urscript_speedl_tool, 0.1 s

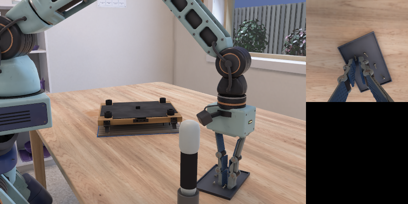R 177 352 663, 0 100 0, -73 0 68, 11. Base. Camera 375, 0 24 97, 100 1 0

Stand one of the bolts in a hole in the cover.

speedl(in_tool([0.000, 0.000, 0.000, 0.00, 0.00, 0.00]), a=5)
rq_move(245)
set_base([0.000, 0.000, 0.00])
